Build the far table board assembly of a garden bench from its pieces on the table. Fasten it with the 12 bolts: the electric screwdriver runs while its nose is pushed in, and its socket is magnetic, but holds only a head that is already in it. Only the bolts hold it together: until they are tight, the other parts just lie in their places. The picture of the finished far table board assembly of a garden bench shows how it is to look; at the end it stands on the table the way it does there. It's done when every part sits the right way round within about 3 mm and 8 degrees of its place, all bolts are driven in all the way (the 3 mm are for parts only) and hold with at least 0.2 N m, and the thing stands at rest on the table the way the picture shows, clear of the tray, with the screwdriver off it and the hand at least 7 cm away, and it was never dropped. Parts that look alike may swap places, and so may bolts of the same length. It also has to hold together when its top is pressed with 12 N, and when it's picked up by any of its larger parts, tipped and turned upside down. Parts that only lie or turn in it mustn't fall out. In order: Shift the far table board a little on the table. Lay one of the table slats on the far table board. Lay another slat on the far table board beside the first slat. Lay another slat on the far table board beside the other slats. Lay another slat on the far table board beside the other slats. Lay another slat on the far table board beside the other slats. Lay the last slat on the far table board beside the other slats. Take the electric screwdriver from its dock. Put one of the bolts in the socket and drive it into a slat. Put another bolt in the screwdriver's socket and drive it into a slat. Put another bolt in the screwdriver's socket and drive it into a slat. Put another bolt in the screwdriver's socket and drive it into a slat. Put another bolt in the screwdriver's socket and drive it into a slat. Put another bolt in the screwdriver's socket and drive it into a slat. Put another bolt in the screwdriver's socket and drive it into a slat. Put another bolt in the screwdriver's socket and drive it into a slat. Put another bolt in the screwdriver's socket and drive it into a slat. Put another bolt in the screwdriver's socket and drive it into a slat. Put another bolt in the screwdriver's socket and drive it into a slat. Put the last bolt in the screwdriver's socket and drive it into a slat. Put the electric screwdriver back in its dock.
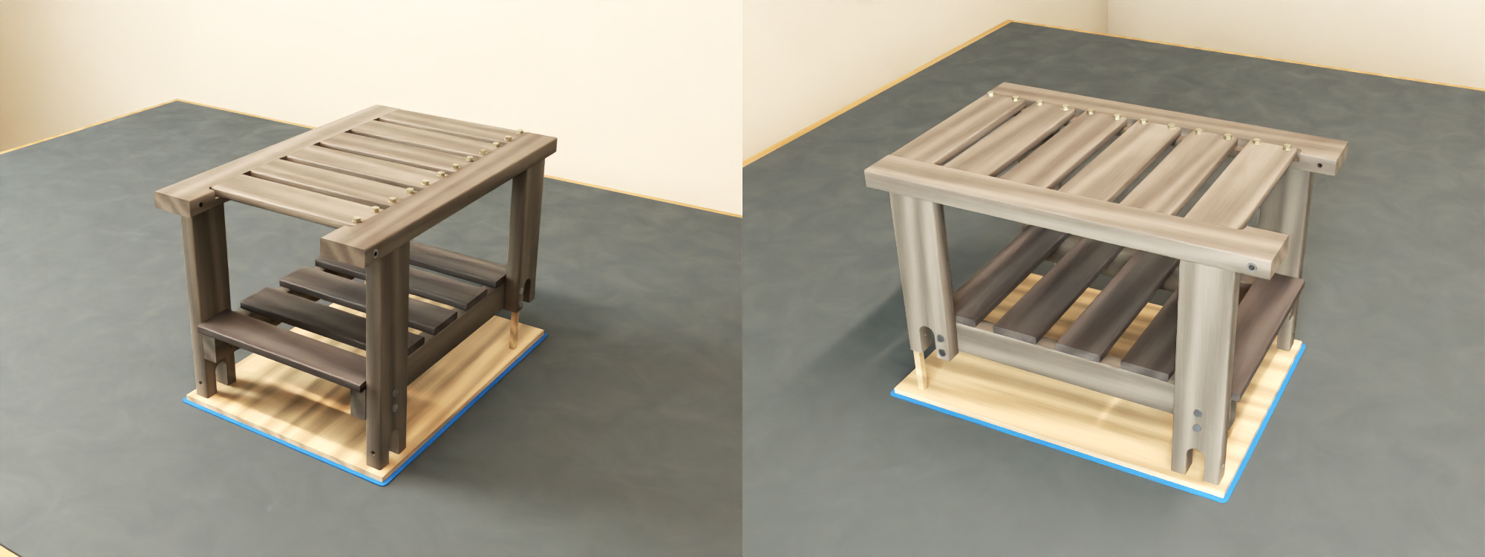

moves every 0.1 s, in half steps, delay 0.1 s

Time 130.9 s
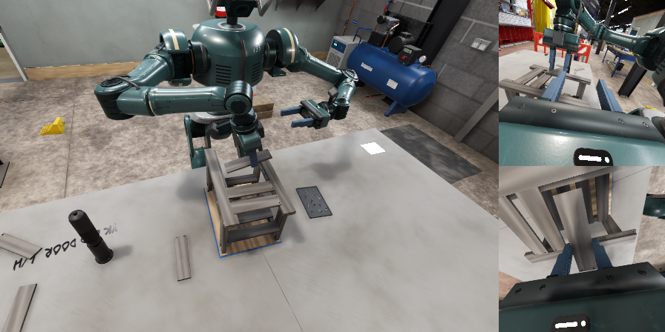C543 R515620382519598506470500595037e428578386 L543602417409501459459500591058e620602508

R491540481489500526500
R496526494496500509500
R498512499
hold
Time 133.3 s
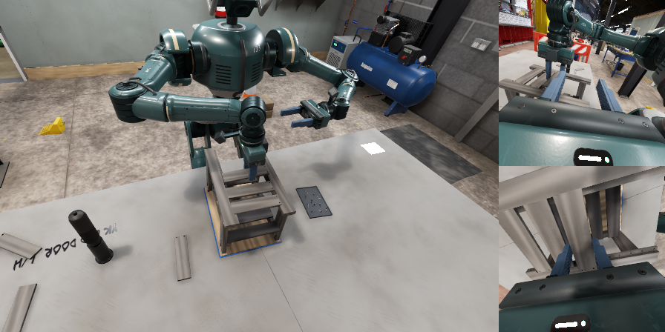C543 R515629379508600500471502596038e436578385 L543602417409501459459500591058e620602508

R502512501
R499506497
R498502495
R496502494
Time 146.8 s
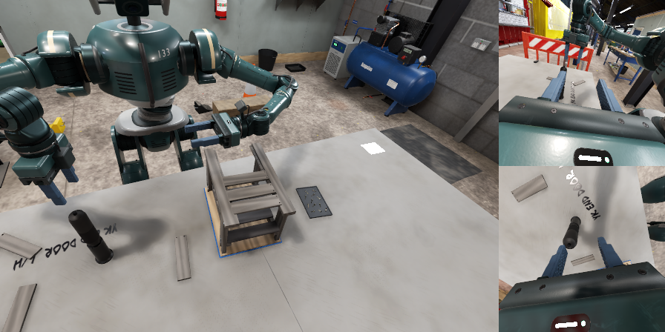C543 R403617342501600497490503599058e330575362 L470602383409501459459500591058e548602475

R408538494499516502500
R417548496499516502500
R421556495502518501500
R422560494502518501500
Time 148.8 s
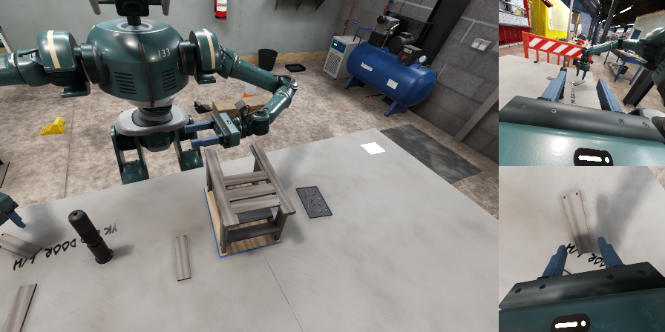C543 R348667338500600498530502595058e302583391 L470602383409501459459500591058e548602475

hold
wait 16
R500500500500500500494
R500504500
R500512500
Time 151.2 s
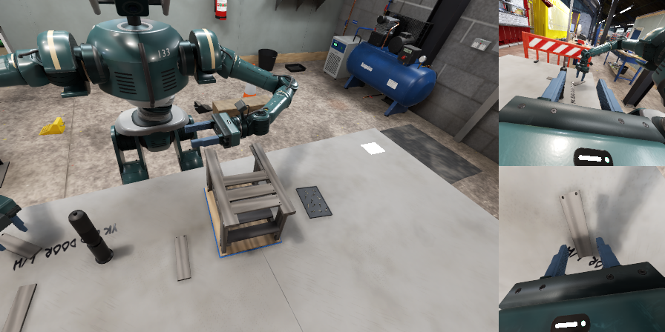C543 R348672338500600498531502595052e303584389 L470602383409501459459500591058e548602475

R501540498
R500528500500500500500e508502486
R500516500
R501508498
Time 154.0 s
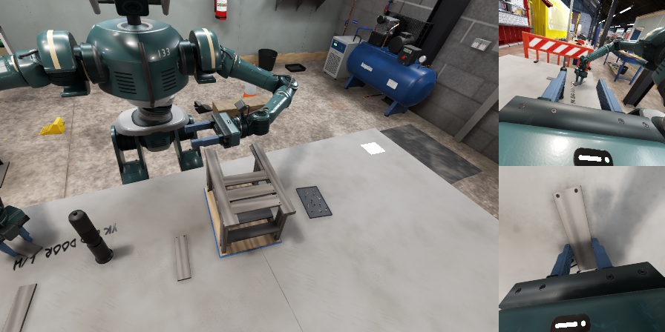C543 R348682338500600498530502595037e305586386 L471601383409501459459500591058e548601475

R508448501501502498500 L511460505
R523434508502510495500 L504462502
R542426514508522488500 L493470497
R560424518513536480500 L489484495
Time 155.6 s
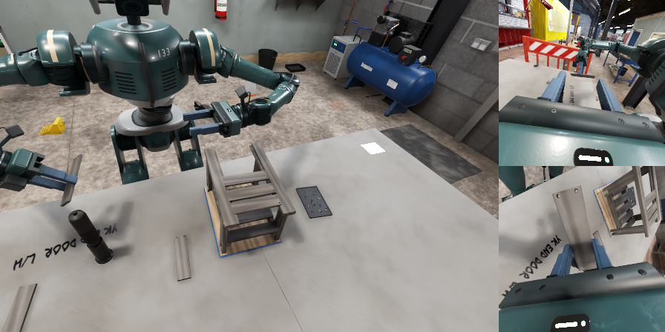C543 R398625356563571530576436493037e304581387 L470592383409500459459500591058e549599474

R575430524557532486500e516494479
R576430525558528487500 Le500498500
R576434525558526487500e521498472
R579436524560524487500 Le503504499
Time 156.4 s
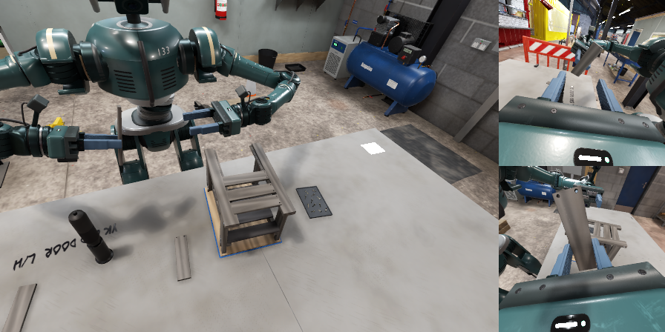C543 R433596369588522543548470417037e315583374 L470592383409500459459500591058e549598474

R583510526545504492500 L500498500
R570512525529502493500
R553506519514502498500
R529504513
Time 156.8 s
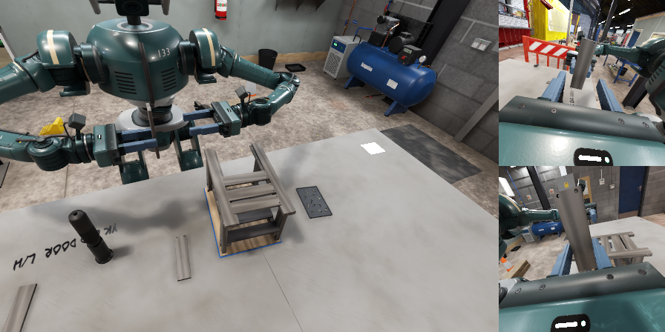C543 R452596376590501544544498410037e328590364 L470592383409500459459500591058e549598474

R512504508
R504502502
R504500502
hold
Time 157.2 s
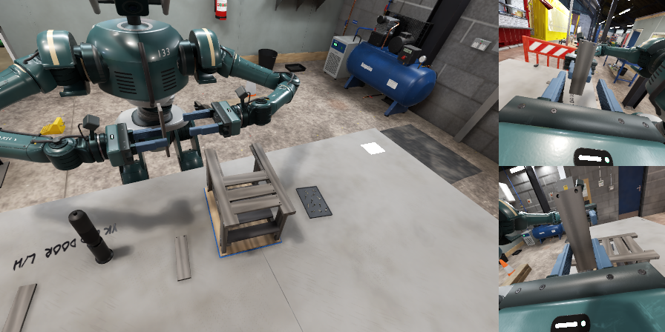C543 R456597377590500543543500410037e331591362 L470592383409500459459500591058e549598474

hold
hold
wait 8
L500500500500500500494
L491500496
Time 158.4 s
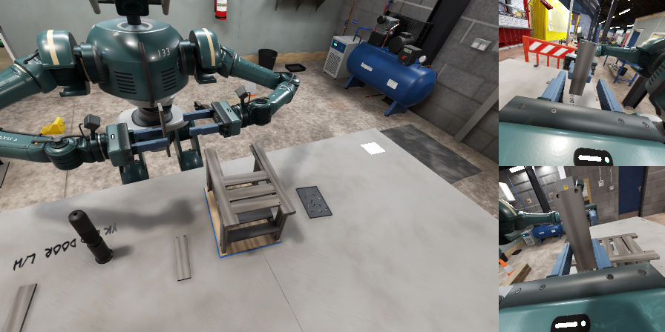C543 R456597378590501543543500410037e332591362 L470592383409500459459500591058e549598474

L478500490
L462498483497500501500
L449498477497502503500
L452498479
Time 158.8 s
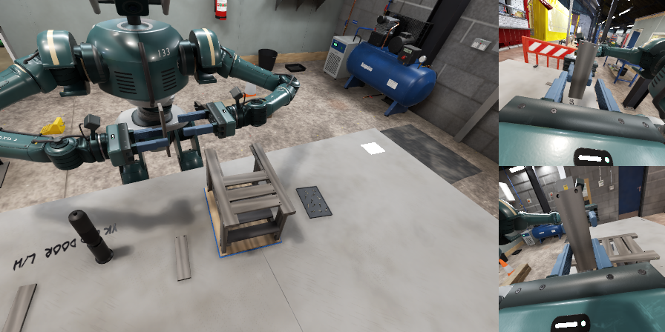C543 R456597378590501543543500410037e332591362 L465592381409500459459501591052e548600470

L464500482
L480500491
L491500496
L496500498
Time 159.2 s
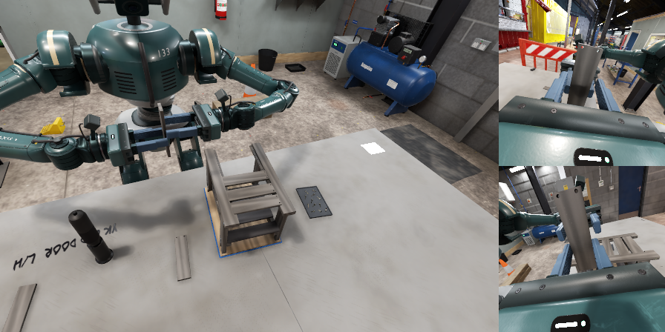C543 R456597378590501543543500410037e332591362 L457592377408498460460501592052e547602462

L496500498
hold
hold
L500498500500500500479
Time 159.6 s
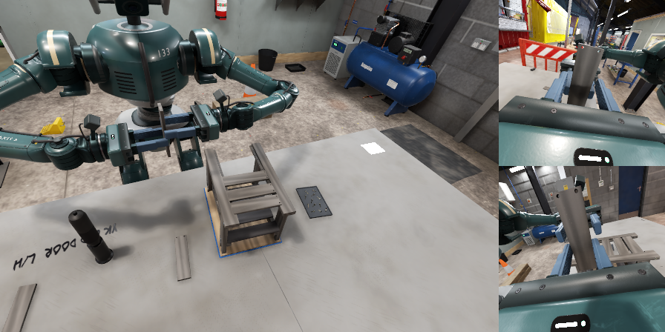C543 R456597378590501543543500410037e332591362 L456592377408498460460501592052e546602461

hold
hold
hold
hold
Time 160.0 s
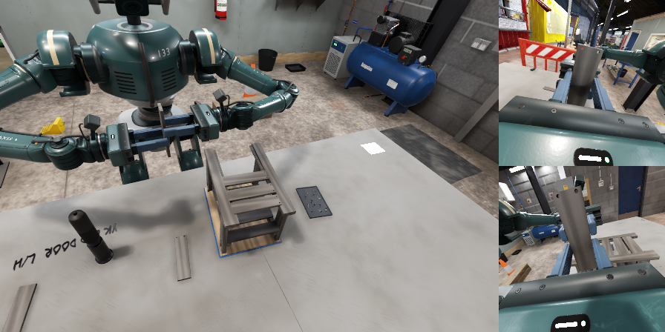C543 R456597378590501543543500410037e332591362 L456591377408499460460501592038e546602461

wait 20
R499500502501500498521
hold
R498500499500500500500
hold
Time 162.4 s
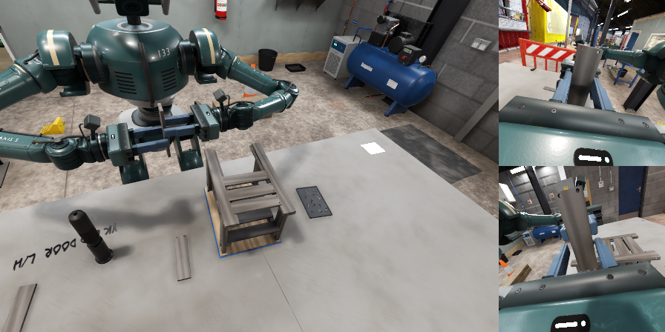C543 R456597378590500543543500410052e332592362 L456591377408499460460501592037e546601461

R501500498
R494500495 L506500505
R482500492 L517502510
R462500481497500501500 L532508512516500498500
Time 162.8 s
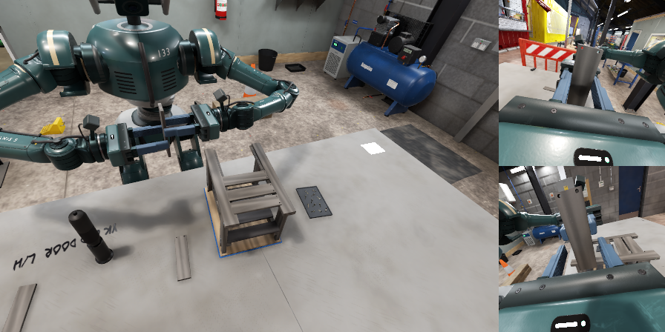C543 R455597377590500543543500410058e331591363 L457591377408498460460501592037e547601461

R447502467495500502500 L543520512543498497500
R435504454486500507500 L545528511567494497500
R429506444473498512500 L540532509581490495500
R428510435461496518500 L539534506585486492500
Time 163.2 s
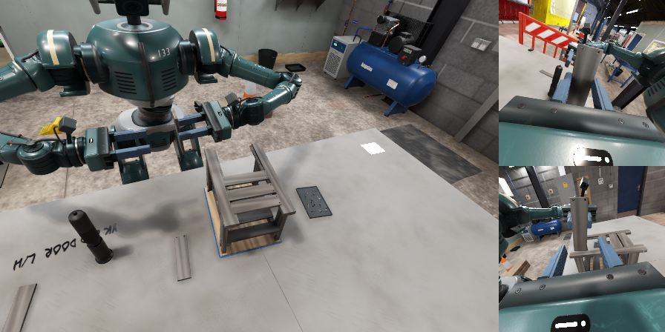C543 R444597371590505543543496410058e323588368 L465595381409512459458474587037e549593468

R428512431455494522500 L539534506587478493500
R427512428453490523500 L539534506585472492500
R428512426453488523500 L536532507583466491500e500446496
R430516425454486524500e501478498 L536532507578460491500
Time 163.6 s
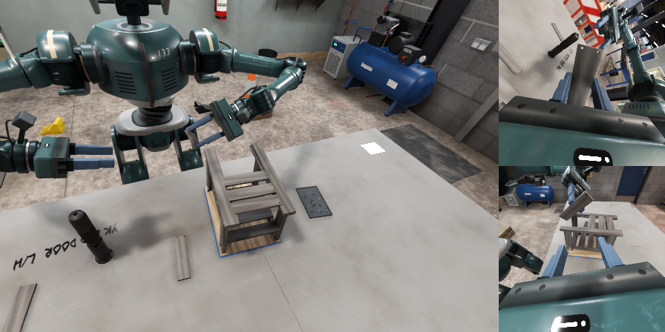C543 R428600355586531541549474417058e316581372 L474601383417542463444432547037e551581469

R432526426454484524500 L538532508575456489500
R435538429457480523500 L540532509573450489500e493458490
R435546434456478524500e514492489 L542528510570444485500
R436554437458478525500 L542526510566442484500e492458483
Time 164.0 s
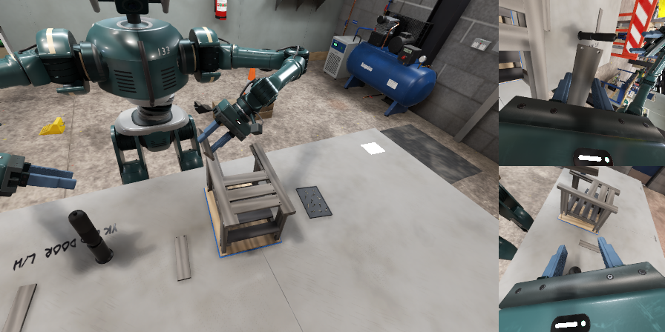C543 R412605339573558535564458436058e317579371 L482607385433568469434427483037e550571467

R438560437460476526500e516488488 L542528510561438481500
R441572441464472528500 L542532510555434481500
R445574442464470528500 L542526508551430479500
R445582447465470528500 L542526510546426475500
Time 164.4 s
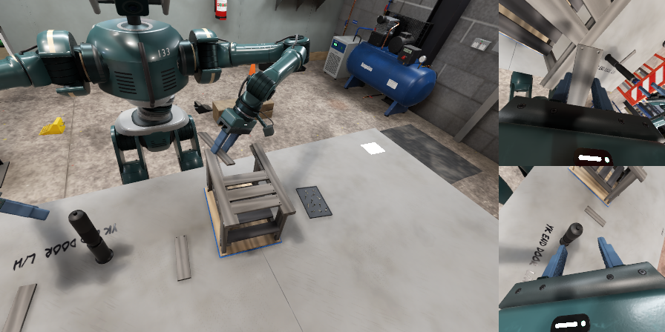C543 R398618325554580526582457462058e321577369 L490612386456587479449456426037e548562464

R445582447467470529500 L541526512541426472500
R445580447469468530500 L543524512535424472500
R447578448473466532500 L547524512529422469500e476460470
R450576449475466532500 L544528509521436472500
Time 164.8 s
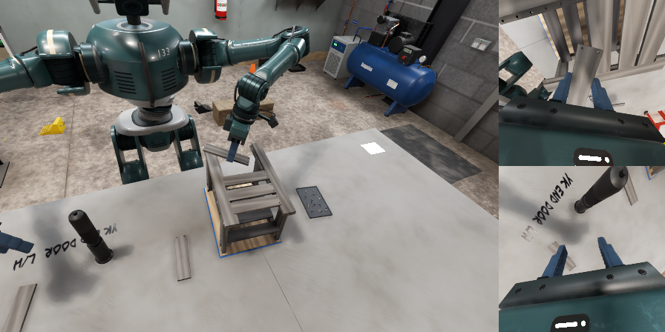C543 R385636313530594515595471493058e325579366 L499618387483598491495490401037e545555457

R452576450476466533500e530506483 L541532507513458482500
R458578457481470529500 L528528506505478489500
R467582466486476522500 L512516503502492496500
R477580479492486514500
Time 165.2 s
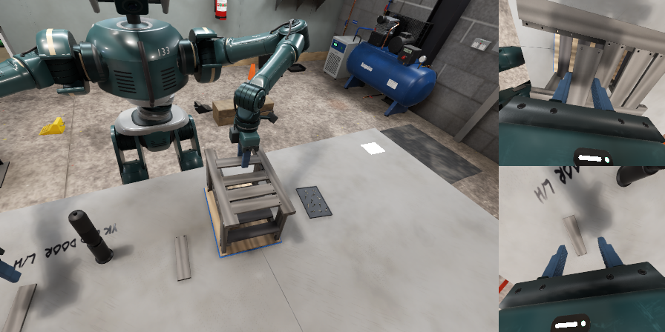C543 R375652302505600503598495520058e331581362 L507624388501600499529499404037e542550454

R491564490
R500540496499498502500 L500500500
R503518499
R502506501
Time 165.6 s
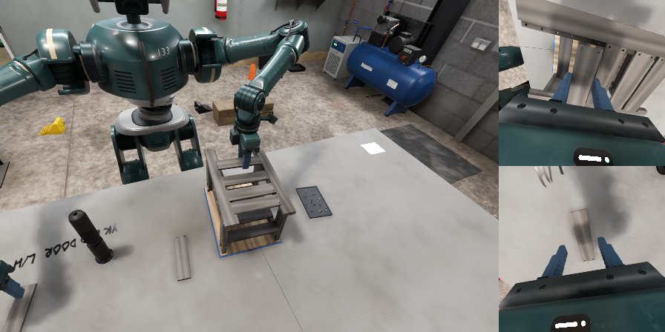C543 R372666299498600500596502527058e335587360 L507625388501600499529499404037e542551453

hold
hold
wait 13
L501502503501500498509
L506508507501500492500
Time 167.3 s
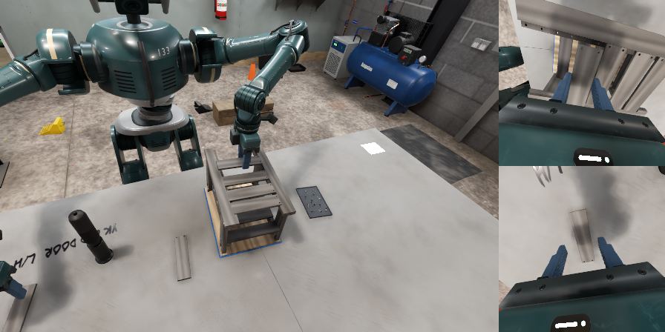C543 R372666299498600500596502527058e336587360 L507625388501600499529499404037e542551453

L511512509503500488500
L511516509505500489500
L508516506504500491500e500510489
L505514504502500495500
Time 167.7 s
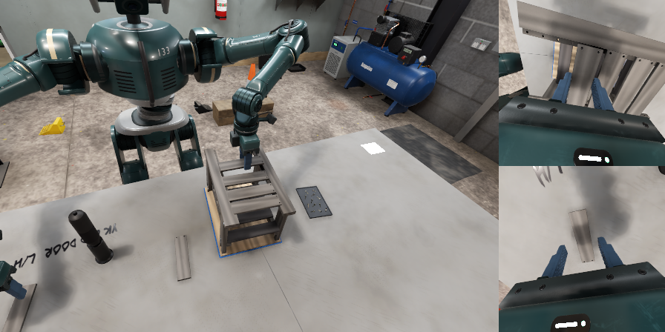C543 R372666299498600500596502527058e336587360 L509628390508600501529499404038e542550452

L502508501e505516498
L498504499
L495502498
L493502497499500502500
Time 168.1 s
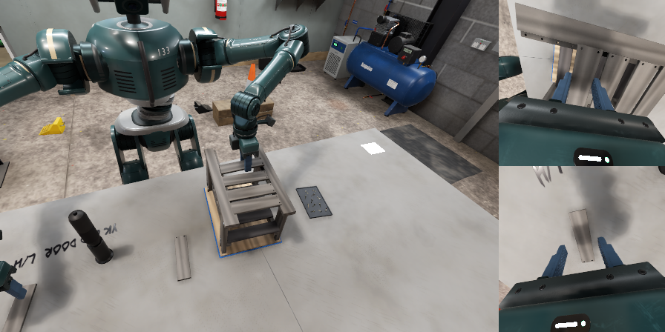C543 R372666299498600500596502527058e336587360 L509630390510599502529499404038e542553451

L495502496498500504500
L497504497497500507509
L497506497496500509500
L499506497496500509500
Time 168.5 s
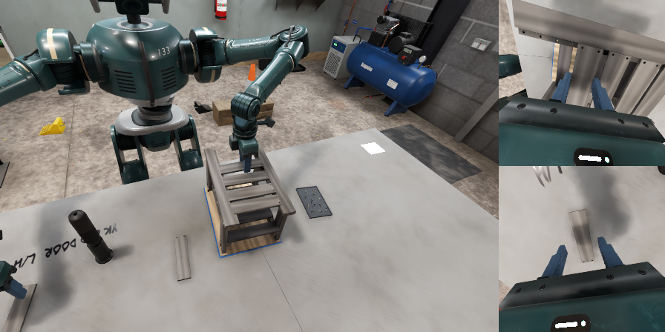C543 R372666299498600500596502527058e336587360 L509631390508600502529499404038e543554451

L499504497497500507500
L498502499
L498500499499500502514
L500500500499500502504
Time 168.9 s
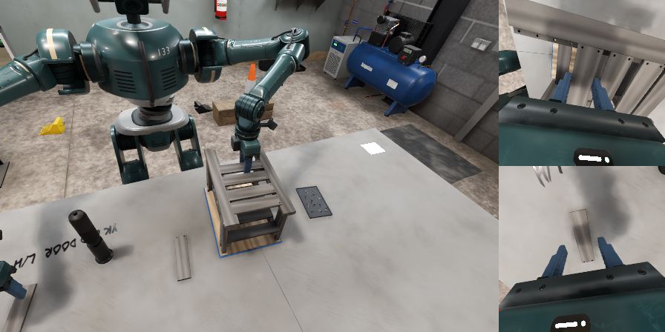C543 R372666299498600500596502527058e336587360 L509631390503600500529499404038e544556453

hold
hold
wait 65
R500502500500500500494
R500508500
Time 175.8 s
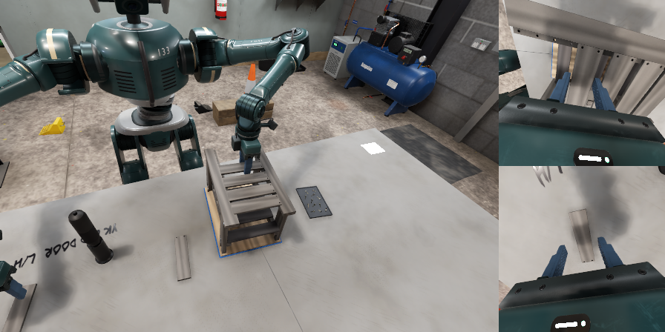C543 R372666299498600500596502527058e336587360 L509631390502600499529499404042e544556454

R501516498
R501528498498502499500
R502540501
R502546501
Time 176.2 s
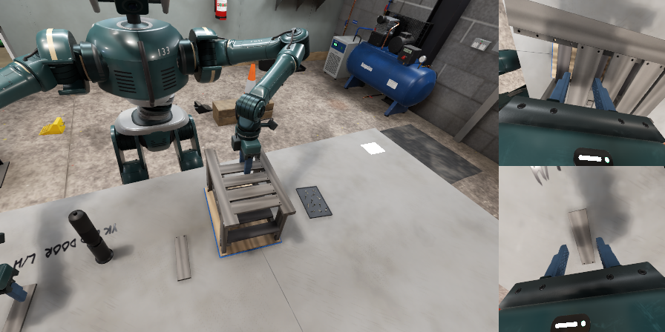C543 R372670298498600499596502526052e337589359 L509631390502600499529499404042e544556454

R503546499500502500500
R501538498
R500526500
R498516499
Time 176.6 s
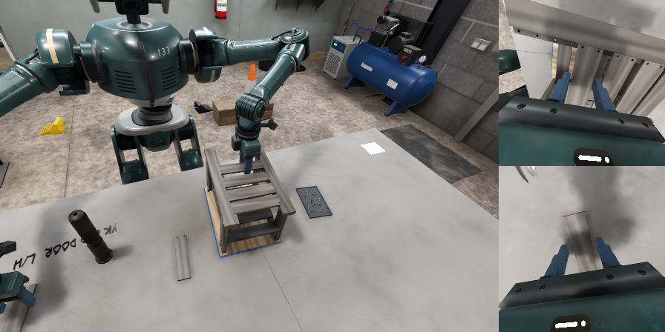C543 R372680298498600499597502525052e340593359 L509631390502600499529499404042e544556454

R501508498
R500504500
R500502500
hold
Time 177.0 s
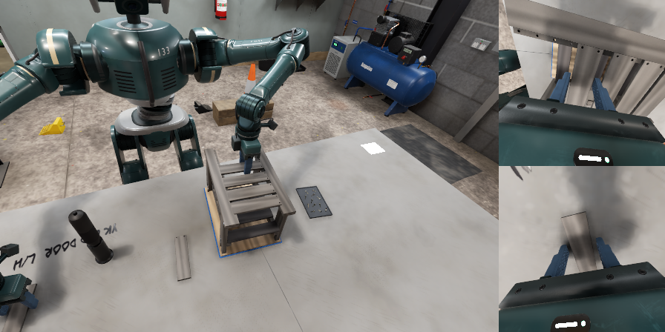C543 R372682298498600499597502525052e341595359 L509631390502600499529499404042e544556454

R500502500500500500479
hold
R500500500
hold
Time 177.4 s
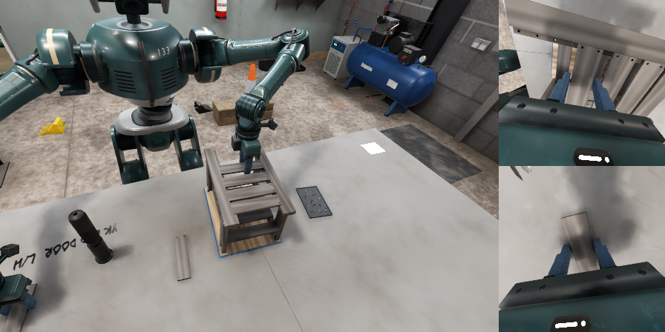C543 R372683298498600499597502525039e341595359 L509631390502600499529499404042e544556454

hold
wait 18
R500492500 L500494500
R502482501 L498486499
R502466501 L494468499499502502500
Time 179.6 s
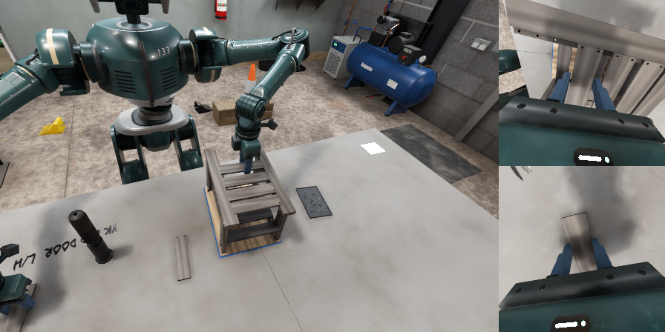C543 R372682298498600499597502525037e341595359 L509631390502600499529499404042e544556454

R505448504501498498500 L488454501498508504500
R511430514502492495500 L478452499492532514500
R522418525506484487500 L469460495483560528516
R535412535510474478500 L468466494475576532500
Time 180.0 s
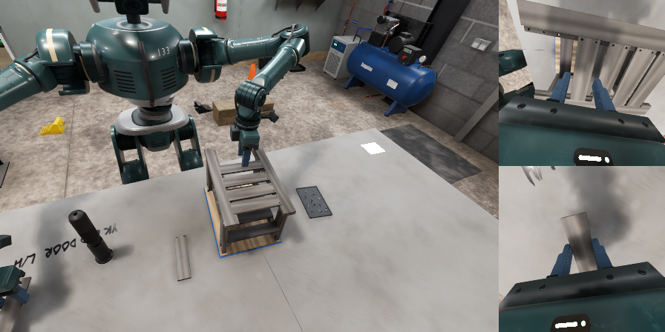C543 R374671300500600499596500528037e336589360 L506622390497600496518497402042e545554457

R545408542511466470500 L466470492468578532500
R550412544508462466500 L464472493462576527500e512528536
R552418545506462463500 L464472493456576524500
R552418545504462460500e476484514 L464470493450574524500
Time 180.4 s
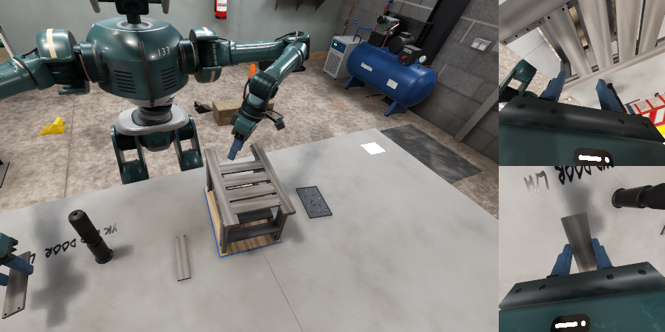C543 R383651308519598508585479549037e328584364 L499615390468594484465473410058e548561466

R550416544503462460500 L464470493446570522500
R550414546501464459500 L463472494441566520500
R550414546499466458500 L464472493435562517500
R551412547495466456500 L464470493430556515500
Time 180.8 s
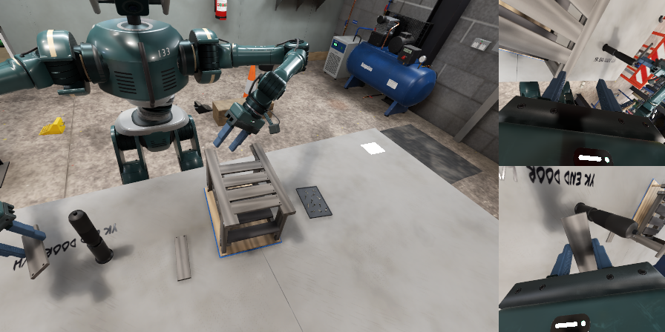C543 R394633318544588518558457569037e323581367 L492609389442577473435437458058e550569472

R552412545493468457500 L464470493426552513500e503526519
R551416547491470457500 L463470494423548510500
R553422552490472454500 L464470493419542510500
R557432558488474453500 L466472493417536509500
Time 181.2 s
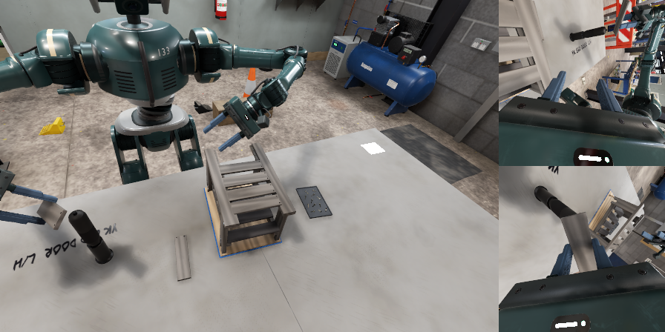C543 R406613329565571527523448582037e320580369 L485604388423553465437426524058e551575476

R562442563486476452500 L467470496413530507500
R568456568485480454500 L467468496412524505500
R571470571484482453500 L468468492412518505500
R572482574483484451500 L465472491420512504500
